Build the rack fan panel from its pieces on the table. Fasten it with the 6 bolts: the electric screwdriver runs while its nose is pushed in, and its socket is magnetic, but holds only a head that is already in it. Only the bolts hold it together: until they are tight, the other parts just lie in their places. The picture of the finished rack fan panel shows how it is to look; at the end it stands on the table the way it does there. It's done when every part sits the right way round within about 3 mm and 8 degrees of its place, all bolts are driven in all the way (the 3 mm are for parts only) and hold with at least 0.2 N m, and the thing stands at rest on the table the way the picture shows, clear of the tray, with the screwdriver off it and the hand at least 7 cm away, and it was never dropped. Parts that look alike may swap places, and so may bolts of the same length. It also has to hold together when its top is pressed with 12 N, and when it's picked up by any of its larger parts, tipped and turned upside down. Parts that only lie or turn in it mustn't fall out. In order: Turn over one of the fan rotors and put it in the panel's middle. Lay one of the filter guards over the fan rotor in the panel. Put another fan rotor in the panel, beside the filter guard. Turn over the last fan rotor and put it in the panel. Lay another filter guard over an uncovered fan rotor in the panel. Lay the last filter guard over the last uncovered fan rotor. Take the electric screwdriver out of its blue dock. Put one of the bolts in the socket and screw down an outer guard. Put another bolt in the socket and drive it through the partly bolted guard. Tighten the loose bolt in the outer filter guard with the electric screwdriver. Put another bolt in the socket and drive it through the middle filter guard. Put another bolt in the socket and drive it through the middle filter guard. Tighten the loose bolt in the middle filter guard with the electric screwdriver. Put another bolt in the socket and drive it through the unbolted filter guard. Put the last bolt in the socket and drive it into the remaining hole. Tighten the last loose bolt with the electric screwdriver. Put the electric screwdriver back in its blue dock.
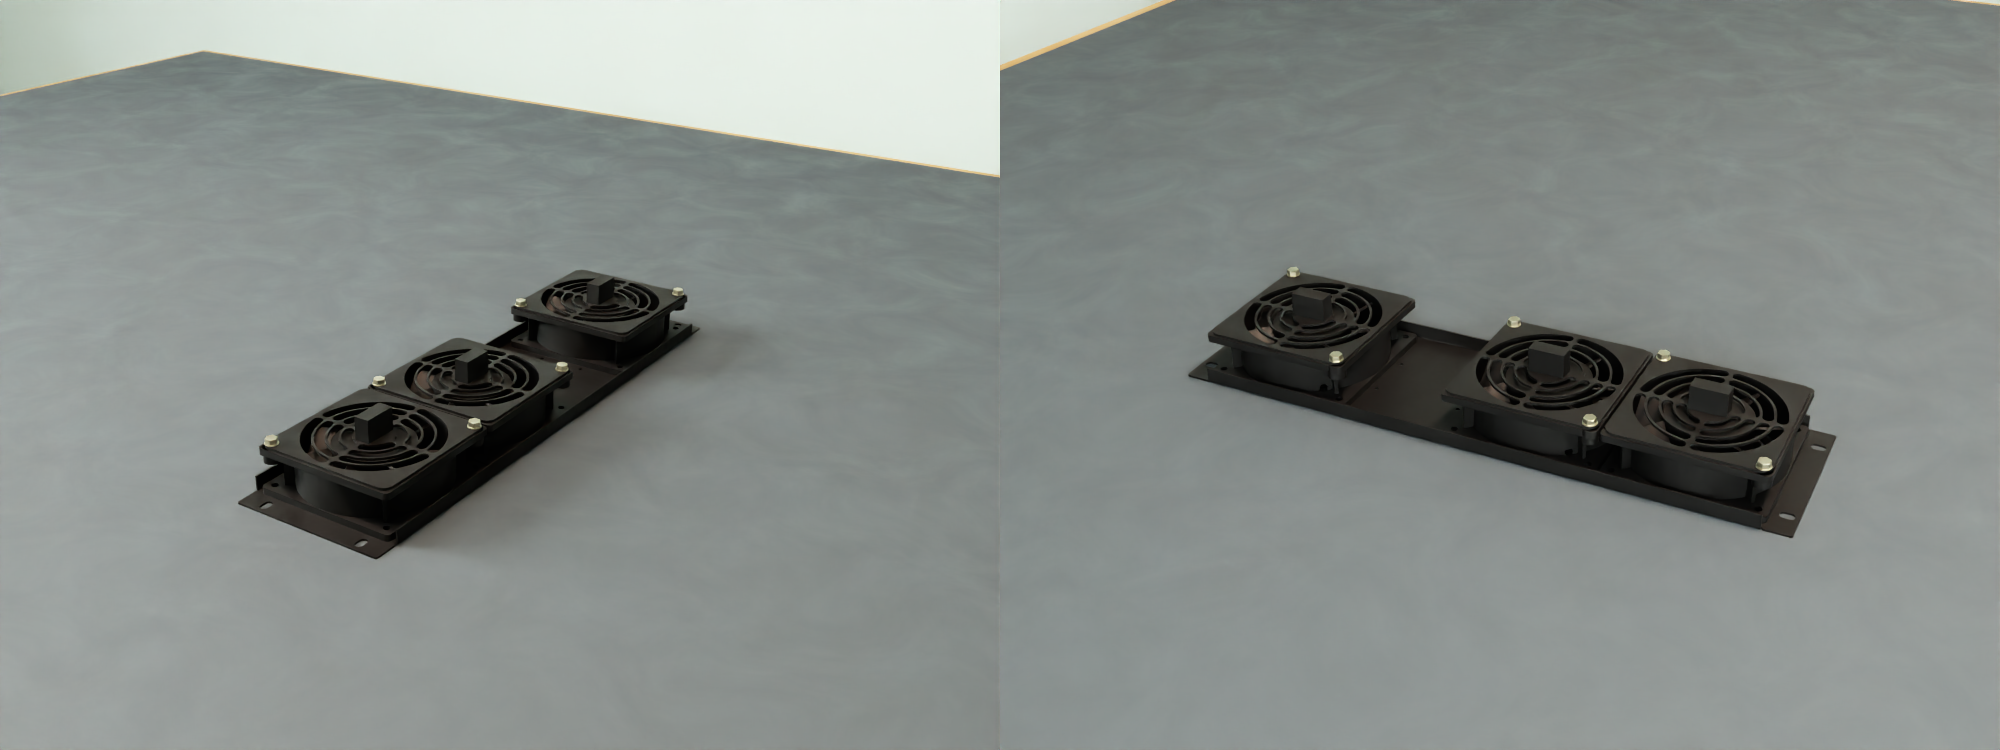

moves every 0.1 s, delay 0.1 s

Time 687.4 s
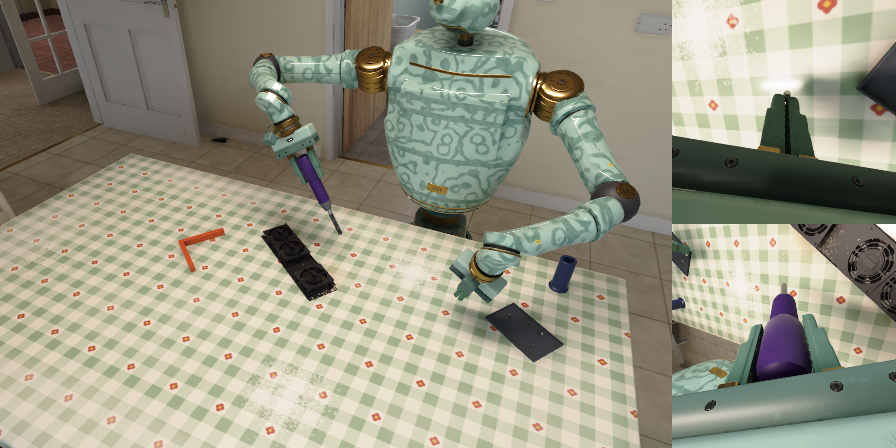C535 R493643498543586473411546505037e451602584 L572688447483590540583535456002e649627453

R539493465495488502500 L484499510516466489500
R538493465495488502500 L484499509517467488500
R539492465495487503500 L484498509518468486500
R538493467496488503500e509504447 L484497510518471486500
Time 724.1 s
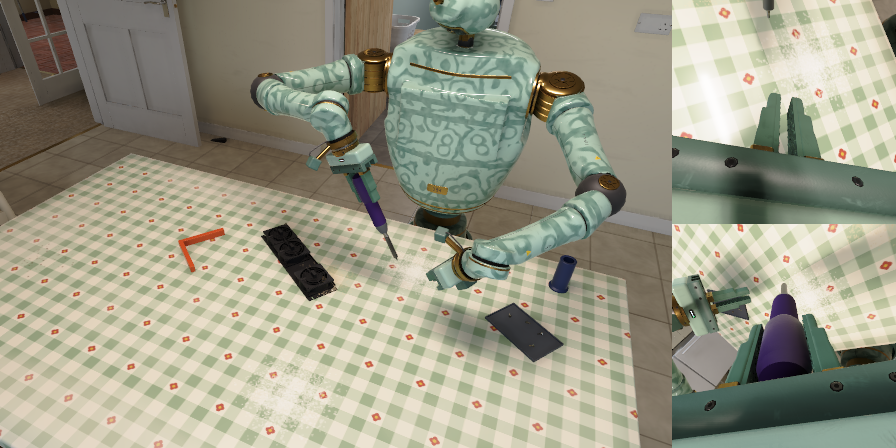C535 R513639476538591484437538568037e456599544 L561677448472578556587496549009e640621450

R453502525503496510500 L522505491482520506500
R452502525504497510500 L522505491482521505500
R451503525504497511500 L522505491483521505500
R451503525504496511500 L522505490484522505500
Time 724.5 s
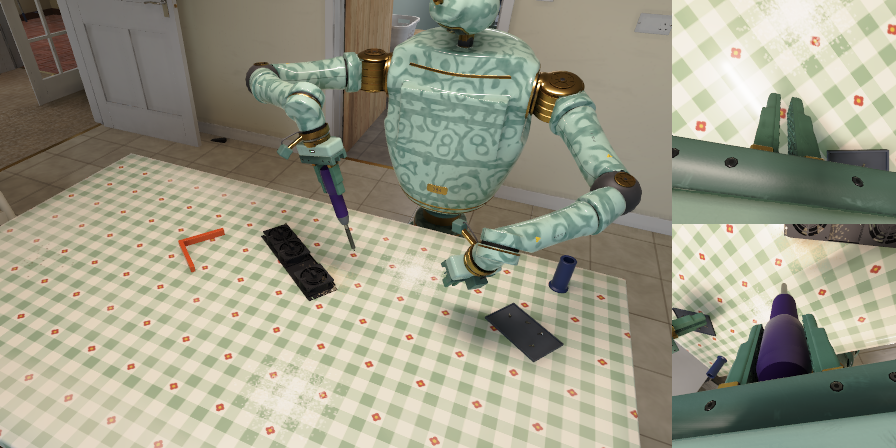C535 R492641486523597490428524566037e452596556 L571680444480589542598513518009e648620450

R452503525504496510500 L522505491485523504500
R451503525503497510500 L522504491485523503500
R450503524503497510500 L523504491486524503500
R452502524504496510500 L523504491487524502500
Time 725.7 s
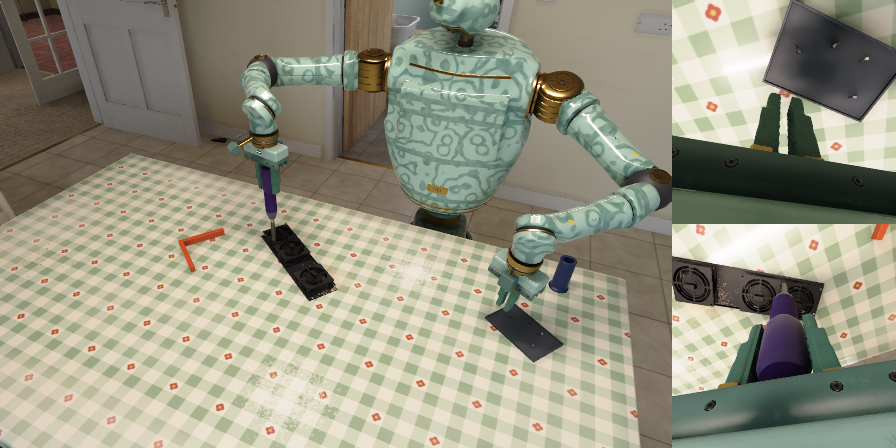C535 R458651503499600500420500560037e450598574 L601686433498600507549507413009e668621456

R500498500 L524504492496527500500
L524504492496527500500
L523505493496527499500
L521504493497526499500
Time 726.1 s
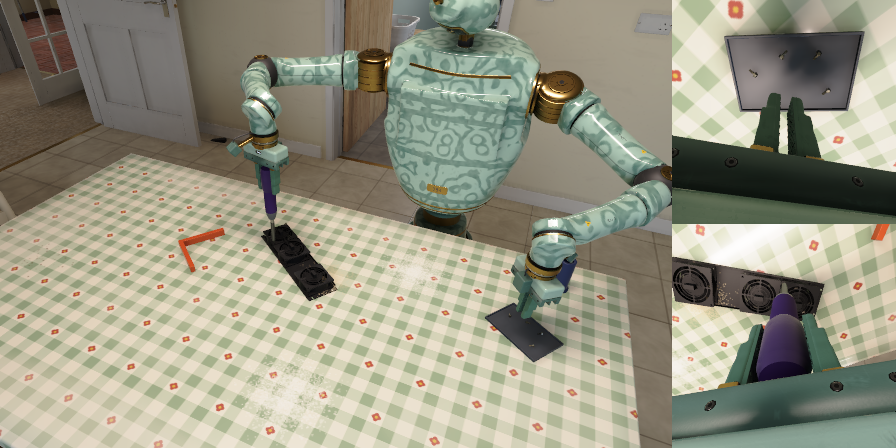C535 R458651503499600500420500560037e450598574 L610688430500600502515502401009e675621459

L518506494498522500500
L515508495498517500500
L510514497499510500500
L504519499500504500500
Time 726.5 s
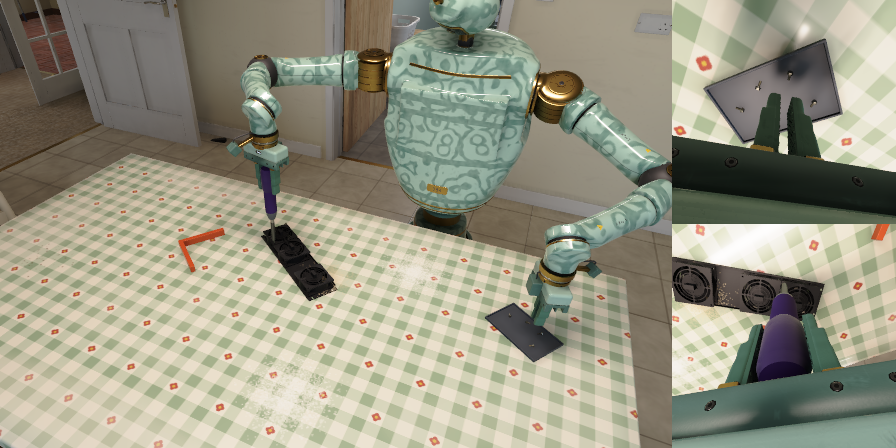C535 R458651503499600500420500560037e450598574 L617692428500600500489500401009e678621462

L501517500500501500500
L500511500
L501505501
L500501501
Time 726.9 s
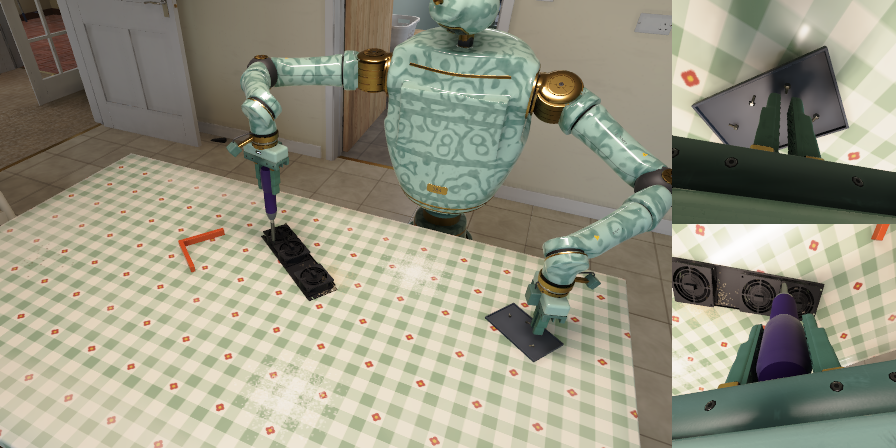C535 R458651503499600500420500560037e450598574 L617698428500600500488500401009e677624462

hold
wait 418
L501500500
R501499500 L501502500500498500500
R501500499 L501503500500496499500
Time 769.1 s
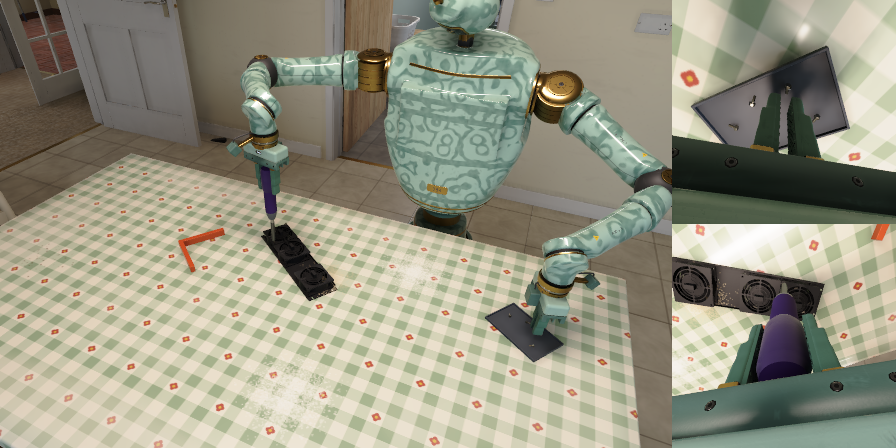C535 R458651503499600500420500560037e450598574 L617698428500600500488500401009e677624462

L501504500500496499500
R501499500 L501505499499497500500
R501499501 L501505500
R501500501 L501503500
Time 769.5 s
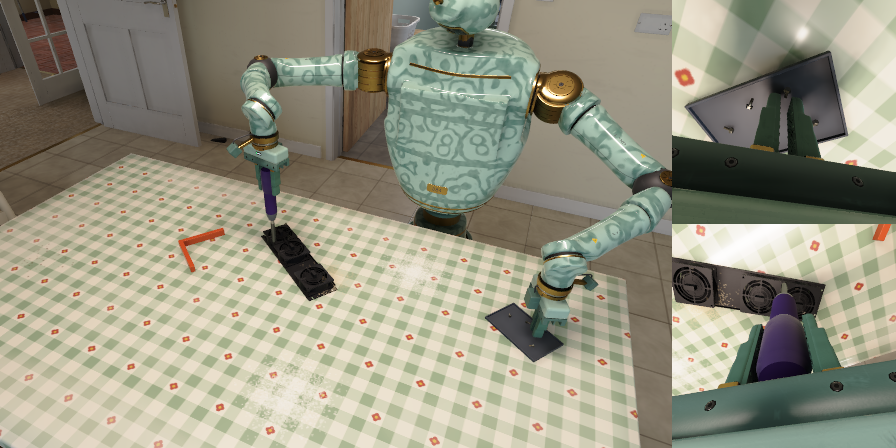C535 R458652502499600500420500560037e450598574 L617700427501600499494499400009e677625462

R500500500 L500502501
R500500500
L500500501
hold
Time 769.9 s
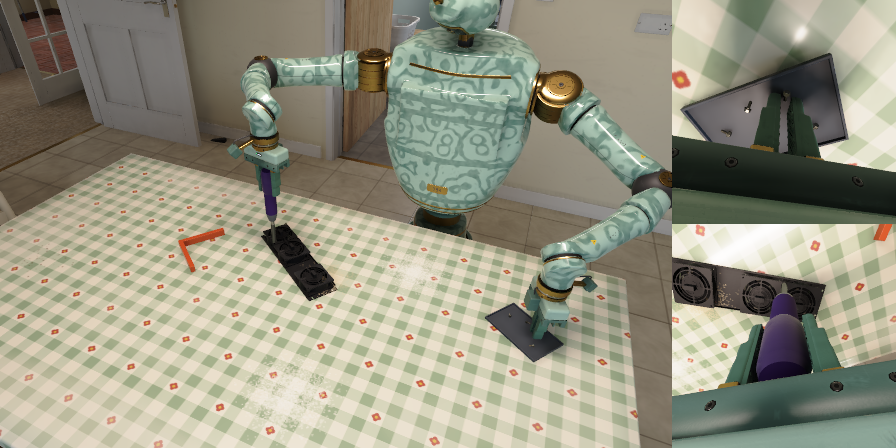C535 R458653502499600500420500560037e450598573 L617701427501600499494499400009e677625462

hold
hold
hold
hold
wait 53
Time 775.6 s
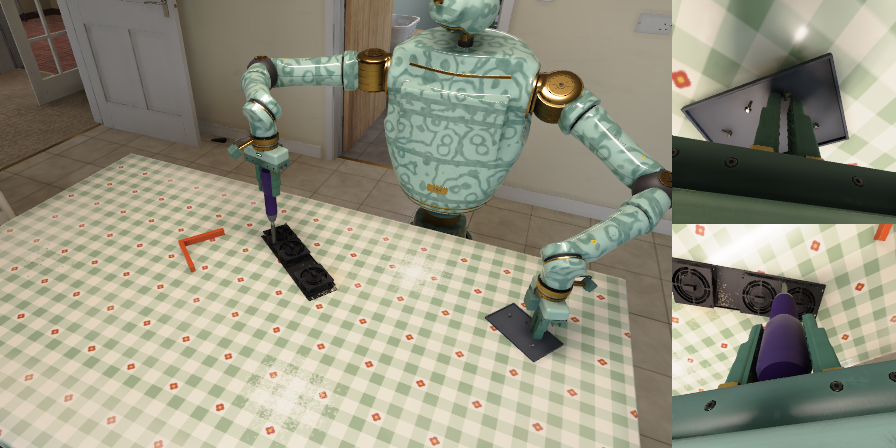C535 R458653502499600500420500560037e450598574 L617701427501600499494499400009e677625462

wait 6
R500499501
R499499501
R499499501
R500499501
R499499502
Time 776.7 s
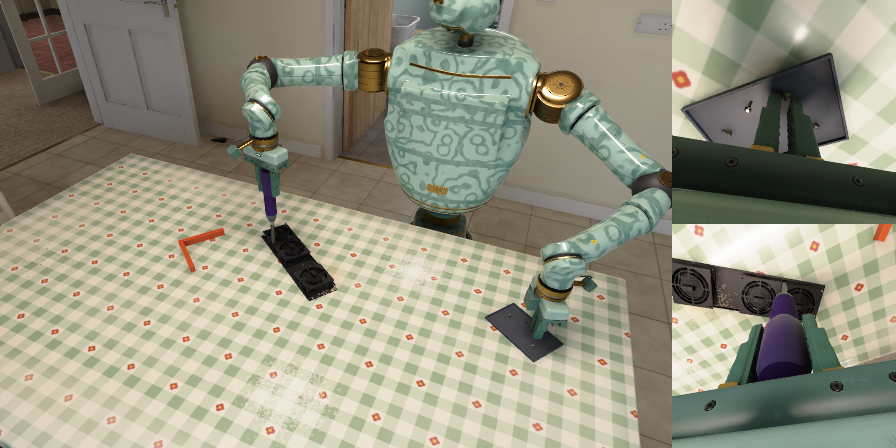C535 R457653502499600500420500560037e450599574 L617701427501600499494499400009e677625462

R500498501
R501498498500500501500
R502499499
R502499502
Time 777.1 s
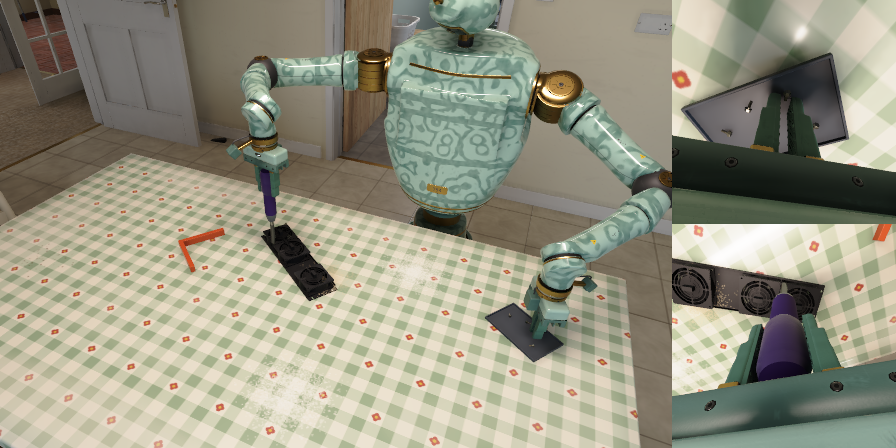C535 R458653502499600500420499560037e450599573 L617701427501600499494500400009e677625462

R500499502
R498499500
R499499499
R502499500
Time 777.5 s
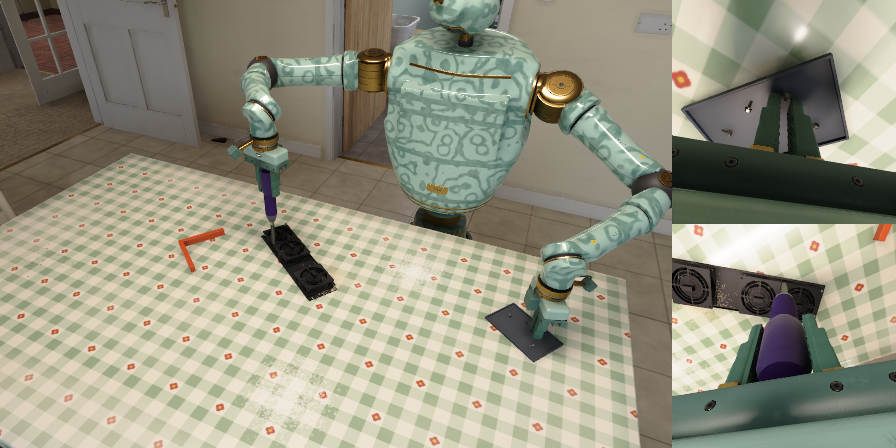C535 R457653502500600500420500560037e450599574 L617701427501600499494499400009e677625462

hold
R500499501
hold
hold
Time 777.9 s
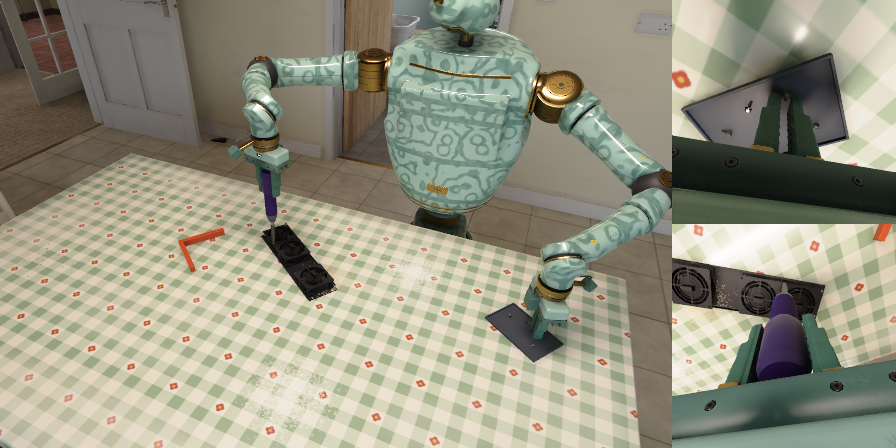C535 R458653502499600500420499560037e450599574 L617701427501600499494499400009e677625462

hold
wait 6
L500500500500500500497
hold
L501500500500500500497
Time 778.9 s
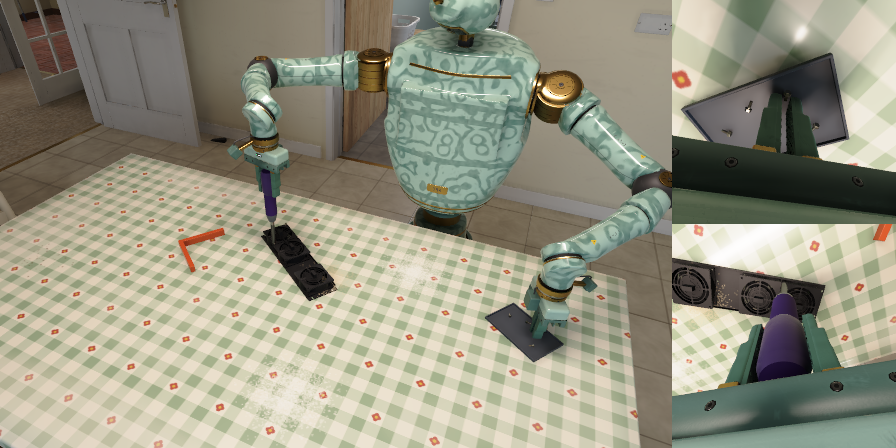C535 R458653502499600500420499560037e450599574 L617701427501600499494500400003e677625462

hold
hold
L500500500500500500509
hold
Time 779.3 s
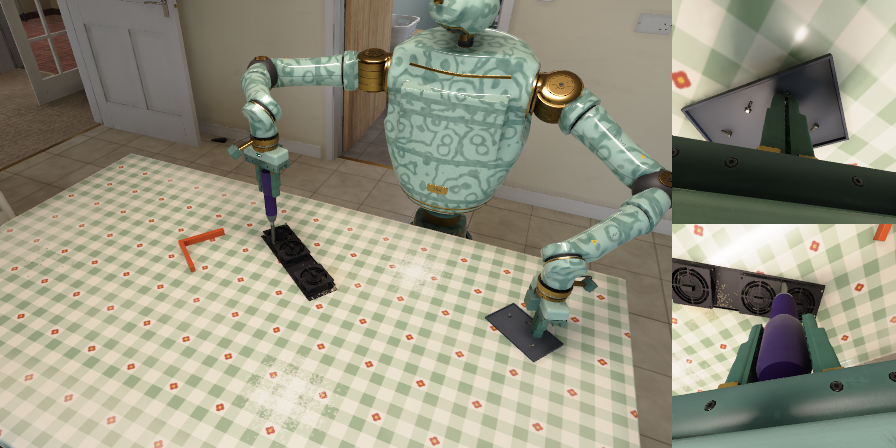C535 R458653502499600500420499560037e450599574 L617701427501600500494500400002e677625462

hold
L500500501500500500509
hold
hold
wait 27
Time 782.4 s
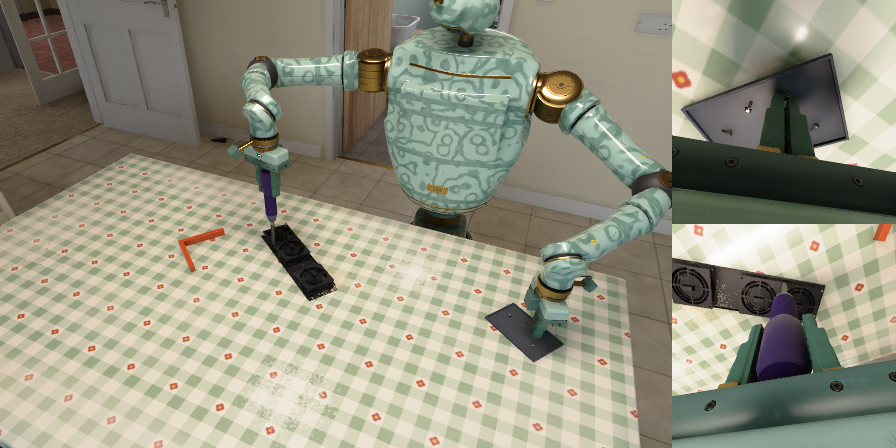C535 R458653502499600500420499560037e450599574 L617701427501600500494500400003e677625462

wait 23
R500500500
R500501500
R500502501
R500503501
hold
R500502500 L500500500
hold
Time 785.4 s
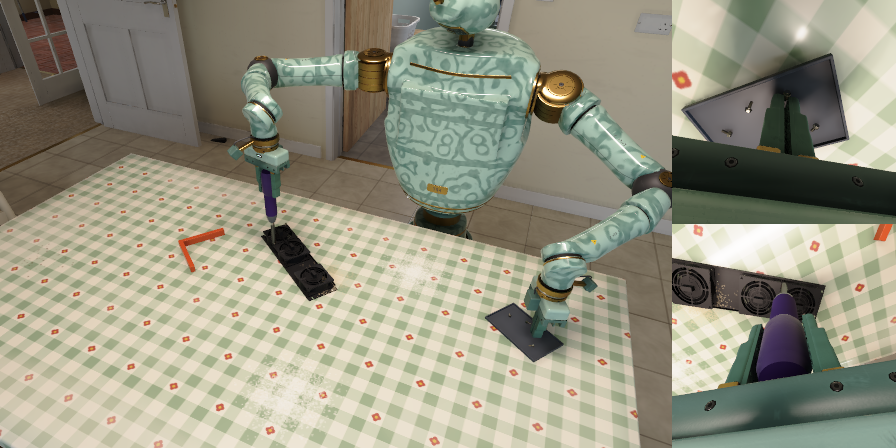C535 R458654502499600500420499560037e450599574 L617701427501600500494500400003e677625462

hold
R500502500
hold
hold
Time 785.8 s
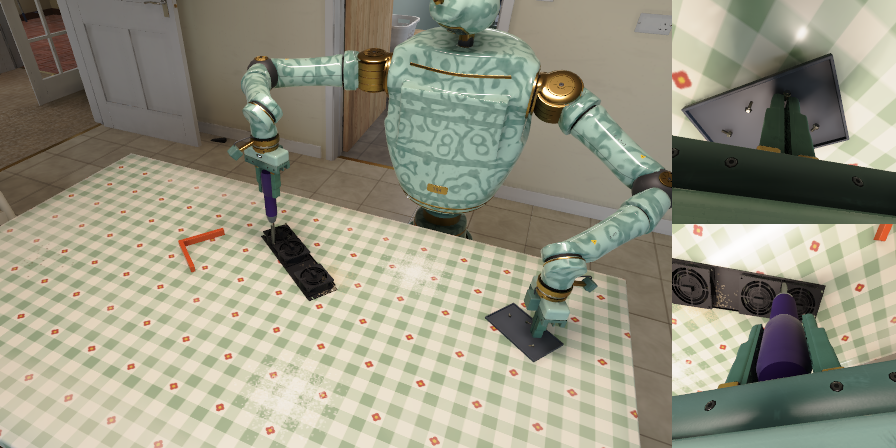C535 R458654502499600500420499560037e450599574 L617701427501600500494500400003e677625462

hold
hold
R500502500
hold
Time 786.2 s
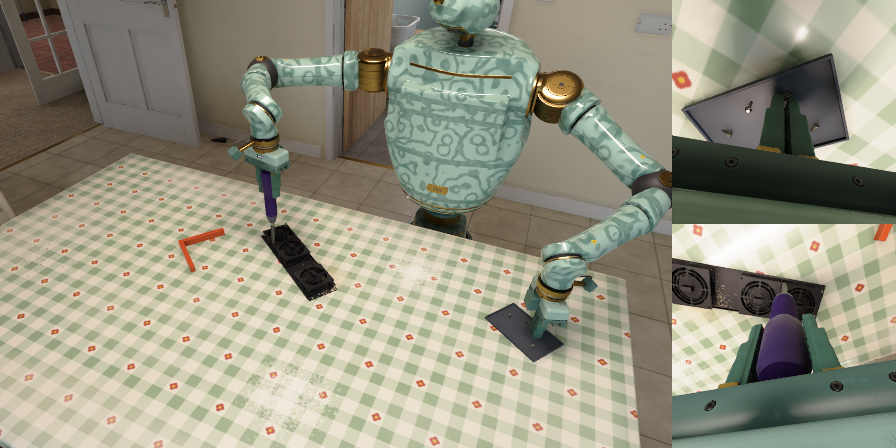C535 R458654502499600500420499560037e450599574 L617701427501600500494500400003e677625462

R500502501
hold
R500502500
hold
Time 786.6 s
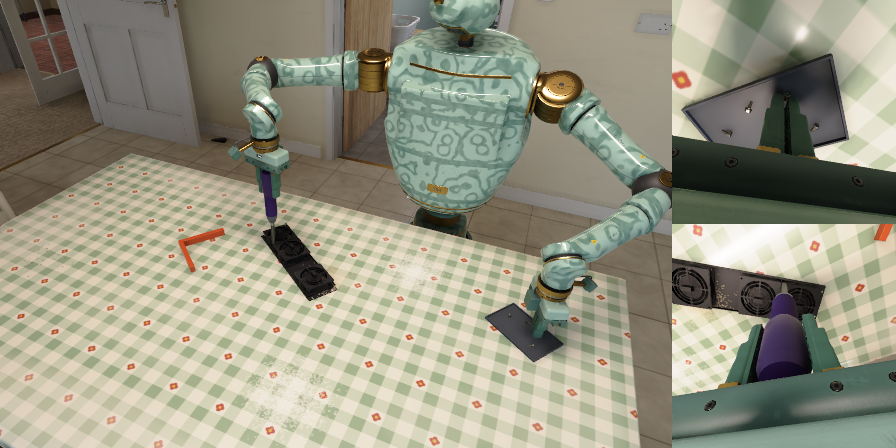C535 R458654502499600500420499560037e450599574 L617701427501600500494500400003e677625462

R500502500
hold
hold
R500503501
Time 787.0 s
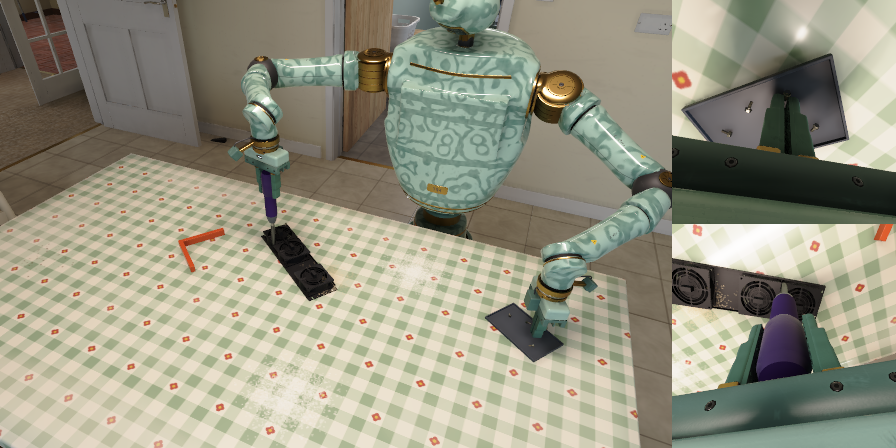C535 R458654502499600500420499560037e450599574 L617701427501600500494500400003e677625462

hold
hold
hold
hold
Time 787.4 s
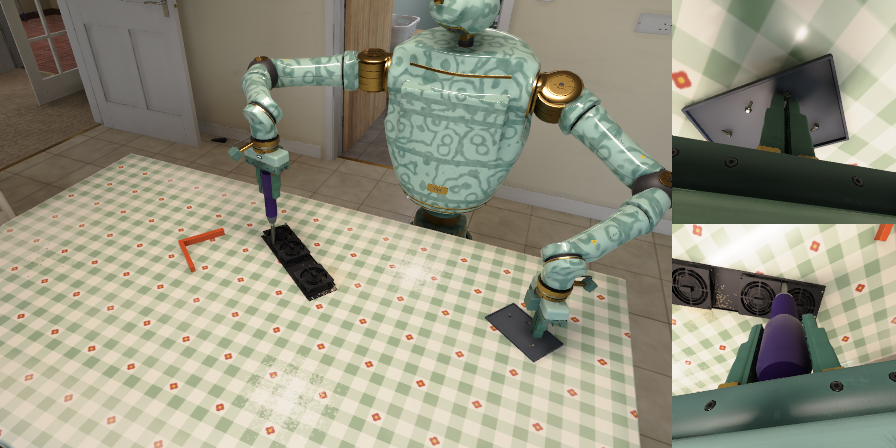C535 R458654502499600500420499560037e450599574 L617701427501600500494500400003e677625462

hold
hold
hold
hold
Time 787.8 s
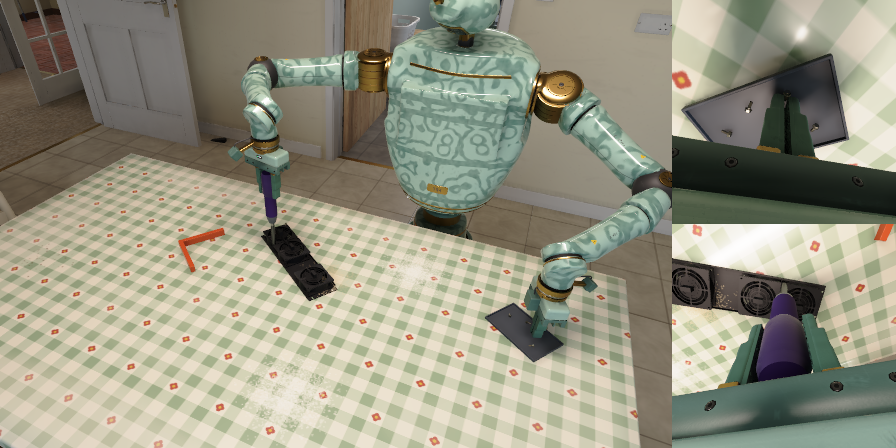C535 R458654502499600500420499560037e450599574 L617701427501600500494500400003e677625462

hold
hold
R500503501
hold
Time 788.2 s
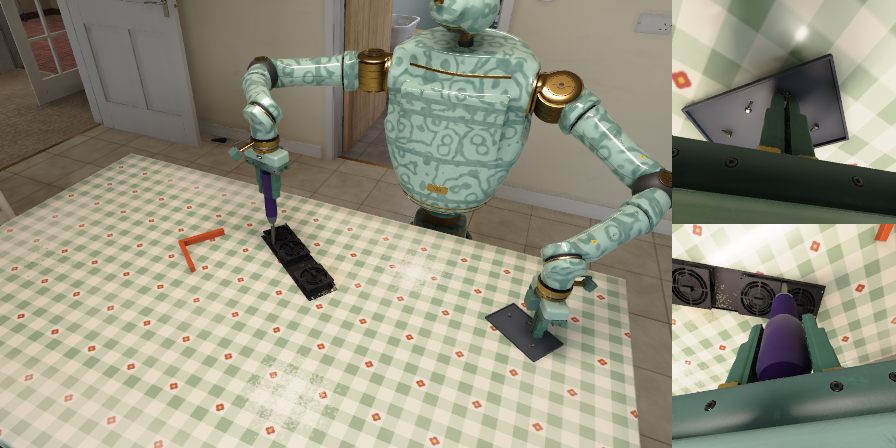C535 R458654502499600500419499559037e450599574 L617701427501600500494500400003e677625462

hold
hold
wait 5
R500501501
R500499501
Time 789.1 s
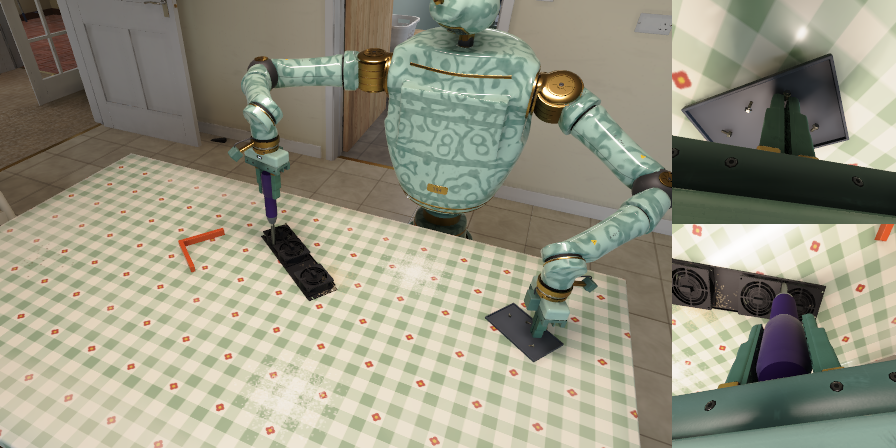C535 R458654502499600500420499560037e450599574 L617701427501600500494500400003e677625462

R500499501
R500499500
R500499500
hold
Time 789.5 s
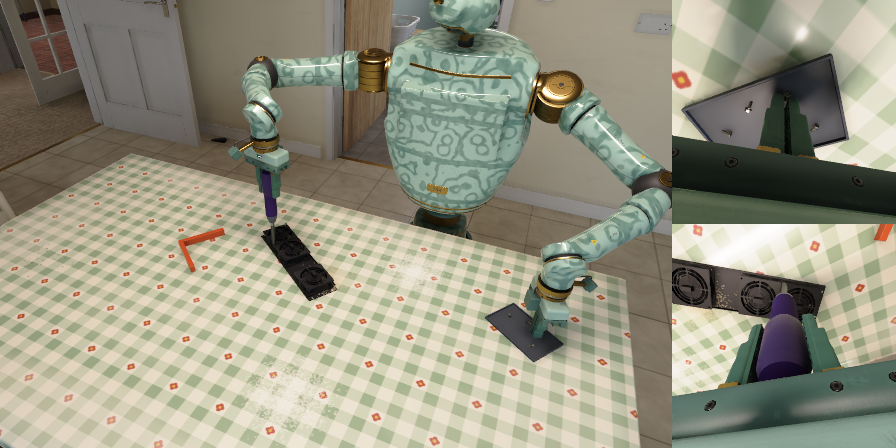C535 R458654502499600500420499560037e450599574 L617701427501600500494500400003e677625462

hold
hold
hold
hold
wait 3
